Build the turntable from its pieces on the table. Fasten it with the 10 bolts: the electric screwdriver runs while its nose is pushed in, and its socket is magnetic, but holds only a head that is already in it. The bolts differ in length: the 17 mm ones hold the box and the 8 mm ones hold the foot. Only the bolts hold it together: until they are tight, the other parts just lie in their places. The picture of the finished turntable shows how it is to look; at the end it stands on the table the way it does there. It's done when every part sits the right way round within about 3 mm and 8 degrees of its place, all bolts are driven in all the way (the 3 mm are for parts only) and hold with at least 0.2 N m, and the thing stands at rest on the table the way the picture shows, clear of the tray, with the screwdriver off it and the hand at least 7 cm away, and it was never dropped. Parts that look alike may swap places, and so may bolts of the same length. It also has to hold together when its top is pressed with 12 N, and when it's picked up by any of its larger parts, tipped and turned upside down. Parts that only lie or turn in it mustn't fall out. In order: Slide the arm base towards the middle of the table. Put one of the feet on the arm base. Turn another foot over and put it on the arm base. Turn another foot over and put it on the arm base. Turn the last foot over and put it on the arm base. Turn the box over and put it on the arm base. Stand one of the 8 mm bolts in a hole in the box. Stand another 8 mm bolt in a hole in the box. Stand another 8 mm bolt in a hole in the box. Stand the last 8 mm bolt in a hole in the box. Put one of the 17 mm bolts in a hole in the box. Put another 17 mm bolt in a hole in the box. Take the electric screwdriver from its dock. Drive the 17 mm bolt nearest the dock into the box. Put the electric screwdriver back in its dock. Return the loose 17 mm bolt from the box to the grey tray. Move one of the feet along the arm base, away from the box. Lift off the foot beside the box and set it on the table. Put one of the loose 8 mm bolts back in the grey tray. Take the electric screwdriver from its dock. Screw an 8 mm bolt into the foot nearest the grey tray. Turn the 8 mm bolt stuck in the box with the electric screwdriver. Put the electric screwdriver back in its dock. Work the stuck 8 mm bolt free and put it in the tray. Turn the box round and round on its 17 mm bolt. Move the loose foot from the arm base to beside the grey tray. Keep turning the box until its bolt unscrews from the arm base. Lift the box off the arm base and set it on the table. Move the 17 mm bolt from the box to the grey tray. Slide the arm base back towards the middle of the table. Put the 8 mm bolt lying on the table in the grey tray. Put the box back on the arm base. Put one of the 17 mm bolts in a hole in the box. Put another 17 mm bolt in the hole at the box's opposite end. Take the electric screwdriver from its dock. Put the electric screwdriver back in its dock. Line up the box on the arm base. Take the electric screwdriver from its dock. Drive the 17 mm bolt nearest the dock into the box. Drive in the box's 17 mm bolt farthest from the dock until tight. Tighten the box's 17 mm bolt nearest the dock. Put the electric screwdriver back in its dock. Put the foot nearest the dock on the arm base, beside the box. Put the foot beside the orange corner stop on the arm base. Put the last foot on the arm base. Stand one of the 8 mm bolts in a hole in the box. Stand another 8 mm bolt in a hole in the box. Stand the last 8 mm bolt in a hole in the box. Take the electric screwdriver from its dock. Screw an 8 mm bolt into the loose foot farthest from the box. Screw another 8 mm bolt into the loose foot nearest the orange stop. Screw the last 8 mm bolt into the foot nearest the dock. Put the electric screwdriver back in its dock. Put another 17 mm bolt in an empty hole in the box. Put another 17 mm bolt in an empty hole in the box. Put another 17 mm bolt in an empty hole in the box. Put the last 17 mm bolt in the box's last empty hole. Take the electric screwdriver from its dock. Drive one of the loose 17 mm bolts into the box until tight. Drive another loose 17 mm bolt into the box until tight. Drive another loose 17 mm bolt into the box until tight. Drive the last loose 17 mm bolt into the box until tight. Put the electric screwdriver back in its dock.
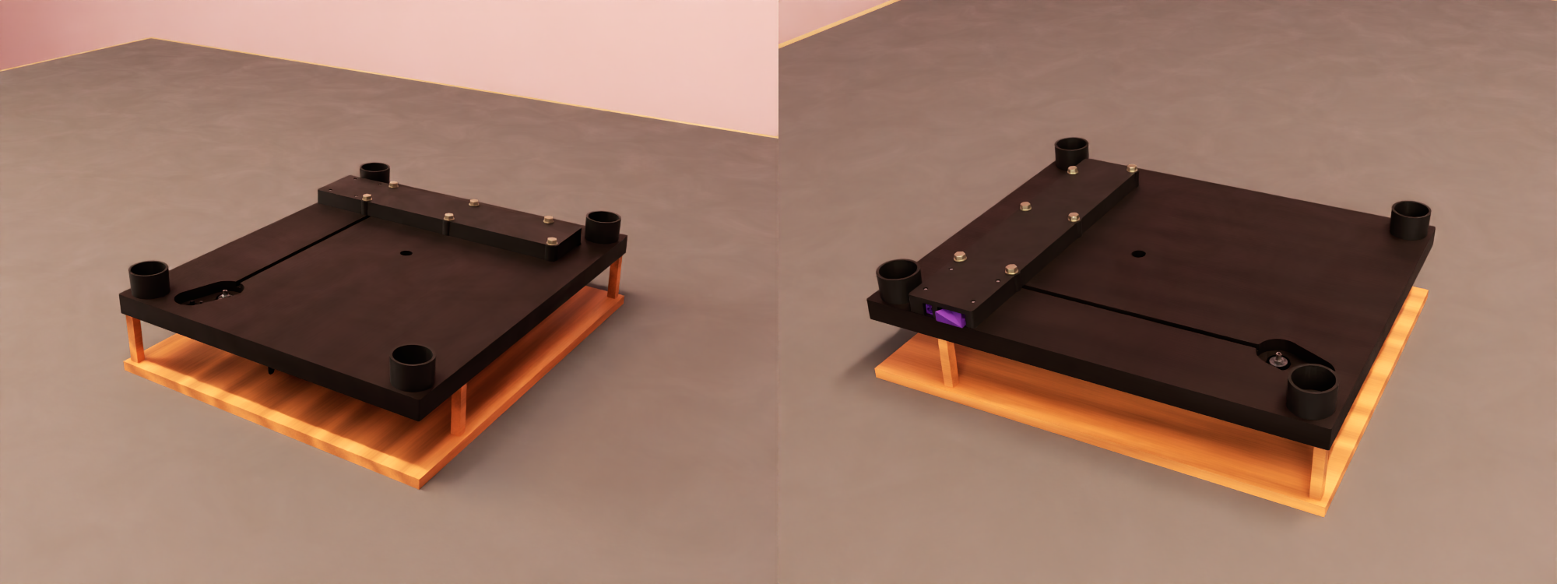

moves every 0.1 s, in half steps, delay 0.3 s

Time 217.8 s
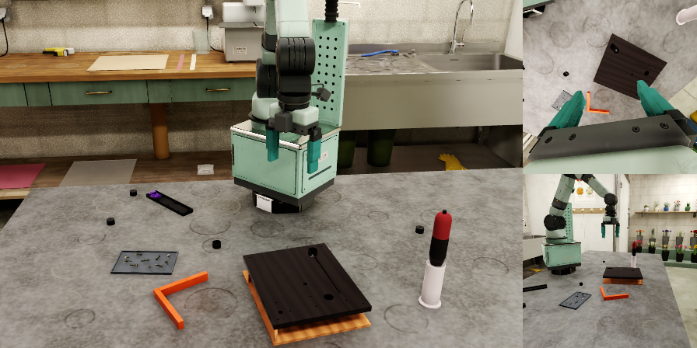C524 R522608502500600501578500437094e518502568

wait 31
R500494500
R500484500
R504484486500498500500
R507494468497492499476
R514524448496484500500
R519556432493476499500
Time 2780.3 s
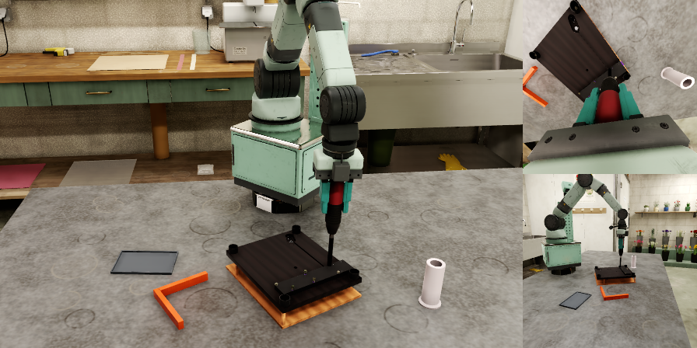C524 R544629489499600502600501506034e530517548

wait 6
R500506500
R500506500502496499500
R501498497500494500500
R502482499500496500500
R502474499
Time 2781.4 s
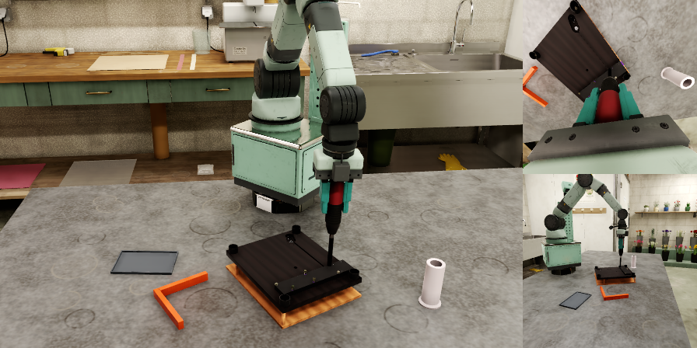C524 R544629489499600502600501506034e529517548

R500478500
hold
hold
hold
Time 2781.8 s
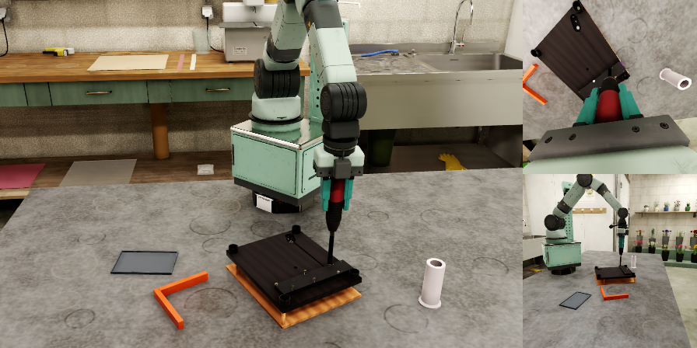C524 R544626489499600502600501509034e529515549

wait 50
R500492500
R499486498
R483480491
R465478483
R445484471497502499500
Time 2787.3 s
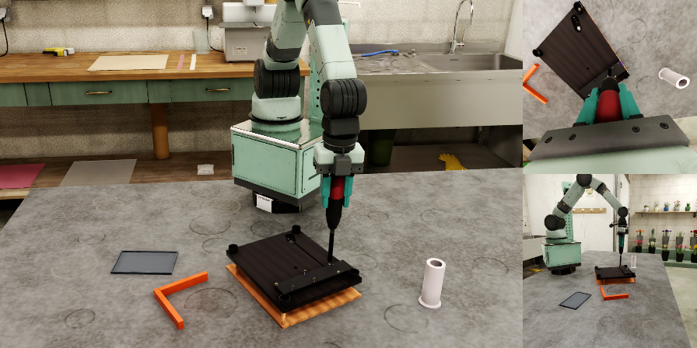C524 R544625489499600502600501509034e529515550

R435494466496504500500
R445508471496504500500
R465518483
R485516494
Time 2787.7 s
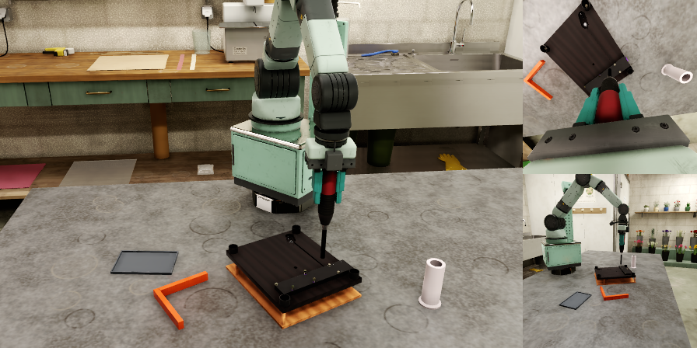C524 R536622485499600501600500508034e524515549

R495508498
hold
hold
hold
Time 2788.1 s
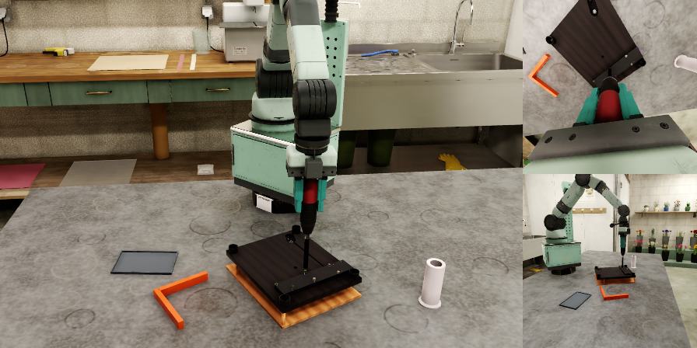C524 R530625482499600500600501506034e522517547

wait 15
R500498500501500497500
R497498499
R497500499
R499504498
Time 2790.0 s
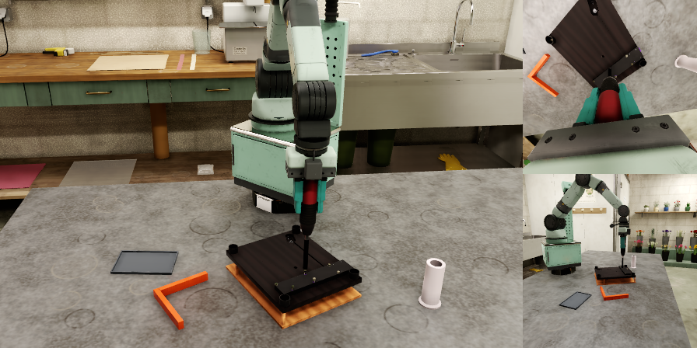C524 R530625482500600500600500506034e522517546

R500506500
R500506500
R500504500
hold
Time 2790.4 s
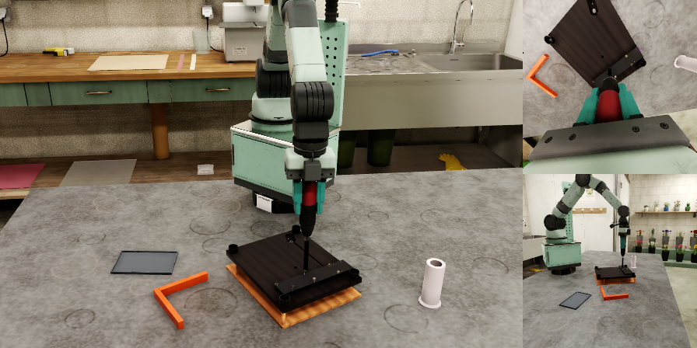C524 R530626481501600500600499506034e521517546

hold
hold
hold
hold
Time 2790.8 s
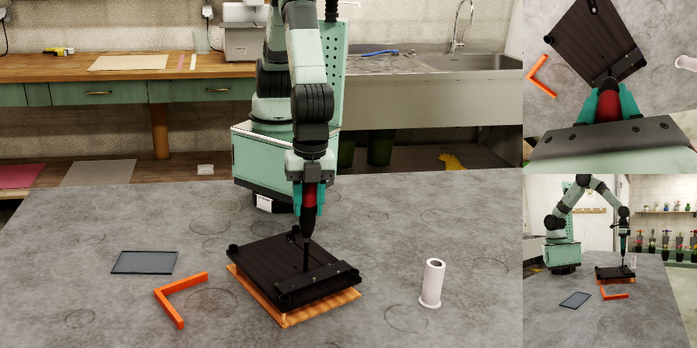C524 R530626481500600500600500506034e521518546

hold
hold
hold
hold
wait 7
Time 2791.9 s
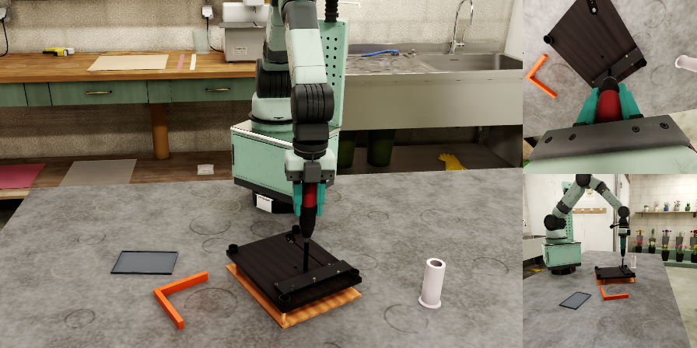C524 R530626481500600500600500506034e521518546

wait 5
R499500503
R499504503
R499510503
hold
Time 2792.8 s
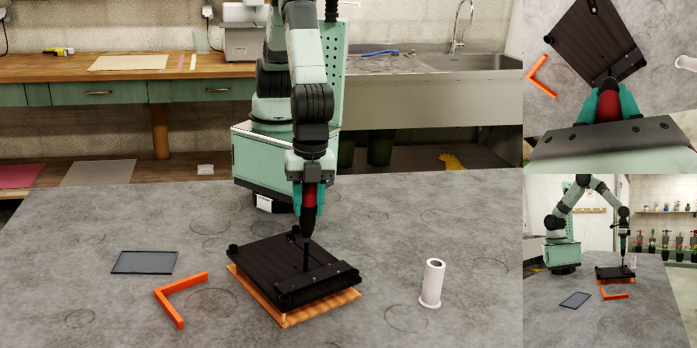C524 R530626482500600500600500506034e521518546

hold
R498504501
R500500500
hold
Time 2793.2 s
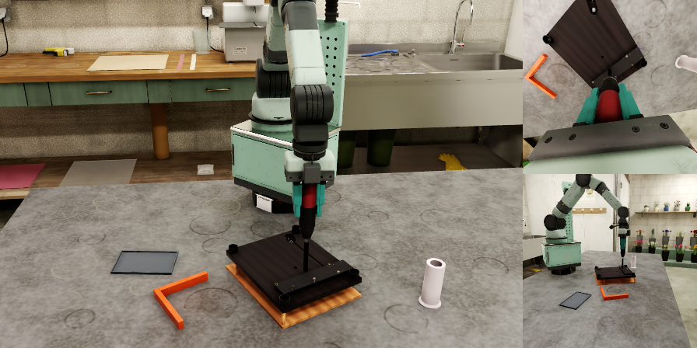C524 R529627482501600500600499506034e521518546

R501500502
hold
hold
hold
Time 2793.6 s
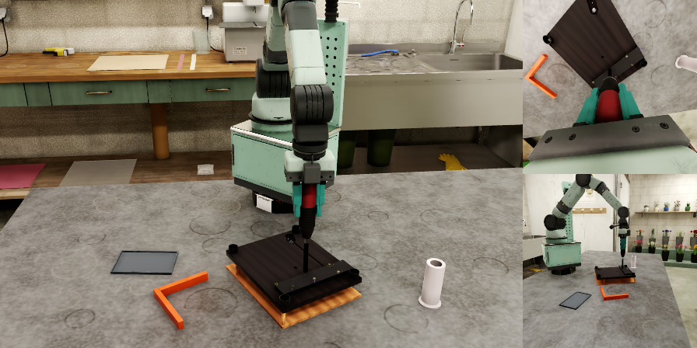C524 R529627482501600500600499506034e521518546

hold
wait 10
R498502501
R498504501
R500506500
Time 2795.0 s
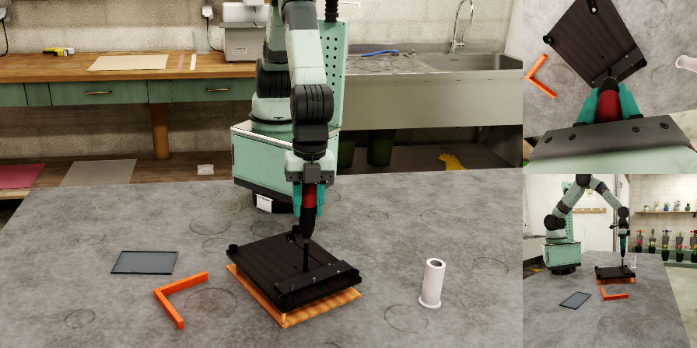C524 R529627482500600500600500506034e521518546

hold
hold
hold
R499504503
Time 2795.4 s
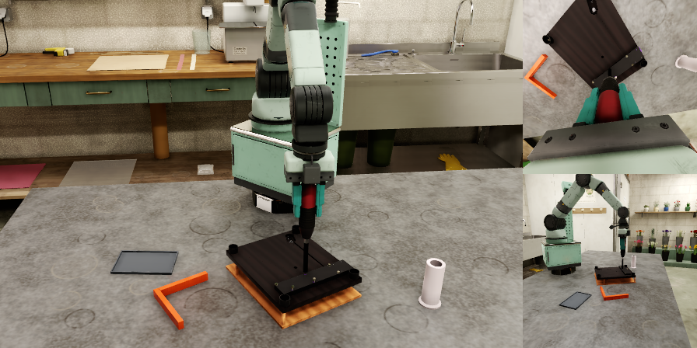C524 R529627482501600500600499506034e521518545

R499506503
hold
R500504500
hold
hold
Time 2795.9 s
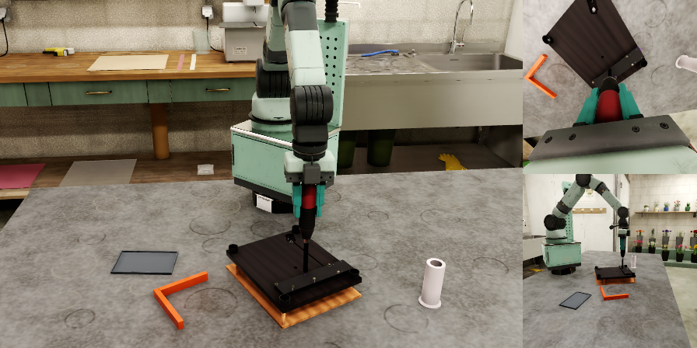C524 R529628482501600499600499506034e521518545

R499506503
hold
hold
hold
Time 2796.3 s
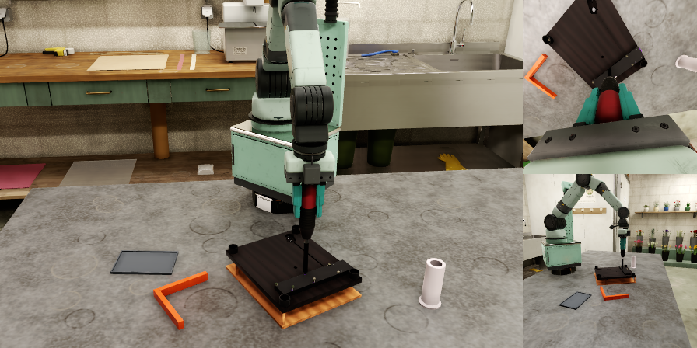C524 R529628482501600500600499506034e521518545

hold
hold
hold
R500506500
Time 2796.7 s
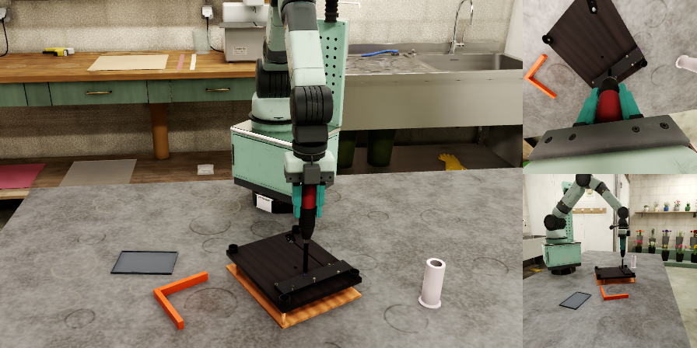C524 R529628482501600499600499506034e521518545

hold
hold
hold
hold
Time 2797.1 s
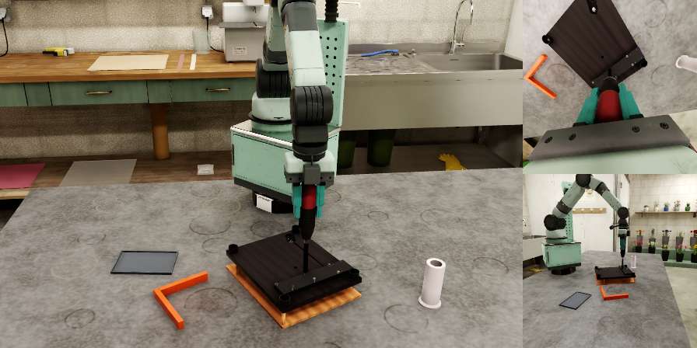C524 R529628482501600500600499506034e521518545

hold
hold
R499506503
hold
